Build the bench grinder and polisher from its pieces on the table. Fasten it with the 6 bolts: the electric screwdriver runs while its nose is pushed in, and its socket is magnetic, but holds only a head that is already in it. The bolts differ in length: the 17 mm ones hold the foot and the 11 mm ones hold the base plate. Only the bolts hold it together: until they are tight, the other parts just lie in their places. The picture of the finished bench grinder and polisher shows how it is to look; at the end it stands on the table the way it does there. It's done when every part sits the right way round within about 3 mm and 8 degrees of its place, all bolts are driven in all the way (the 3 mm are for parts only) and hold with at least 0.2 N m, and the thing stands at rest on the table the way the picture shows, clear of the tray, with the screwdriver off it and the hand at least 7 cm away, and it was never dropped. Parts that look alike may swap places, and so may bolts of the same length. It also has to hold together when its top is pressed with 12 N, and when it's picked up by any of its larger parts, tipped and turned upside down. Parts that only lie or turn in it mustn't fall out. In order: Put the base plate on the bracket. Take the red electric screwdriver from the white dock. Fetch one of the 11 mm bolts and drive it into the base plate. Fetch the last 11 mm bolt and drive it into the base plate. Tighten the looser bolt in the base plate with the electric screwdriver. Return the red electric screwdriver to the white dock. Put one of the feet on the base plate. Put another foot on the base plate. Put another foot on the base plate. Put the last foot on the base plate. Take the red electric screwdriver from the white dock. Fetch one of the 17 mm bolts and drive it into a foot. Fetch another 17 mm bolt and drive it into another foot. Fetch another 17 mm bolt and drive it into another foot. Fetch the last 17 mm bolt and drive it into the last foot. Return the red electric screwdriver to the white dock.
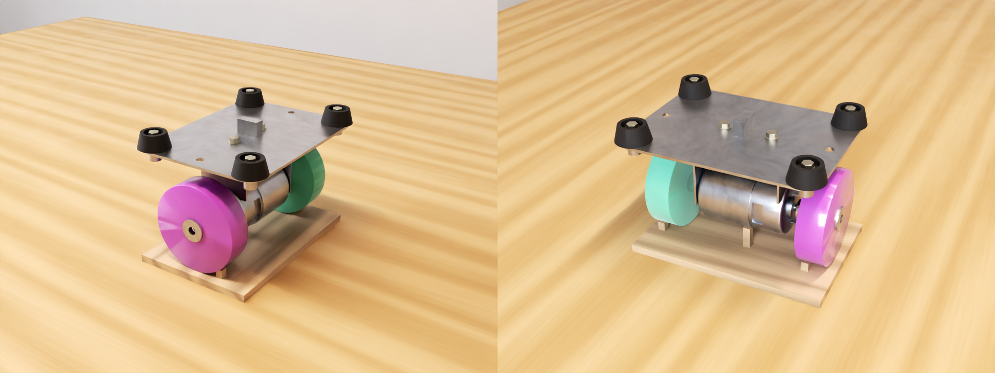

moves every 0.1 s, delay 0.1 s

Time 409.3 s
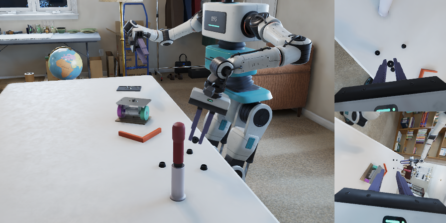C520 R476576652535546418514411457043e501566761 L522621508470595505407470519024e612546530

R515490469489503489500 L483484546517495503500
R512498473494502494500 L485484547517496501500
R509503479498501498495 L486484548517496500500
R505503487 L485485547517496500500
R502502494499500500500 L484486547517496500500
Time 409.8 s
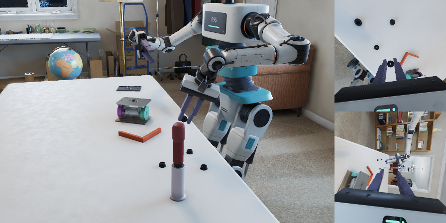C520 R483571636536524410495404472046e503575754 L514612534466589531407464499024e609547530

R501501498500500500505 L485486547517496500500
R500501500500500500500 L486485546517496500500
L487483545517496500500
L486483546517496499500
L484483548517496499500e490506502
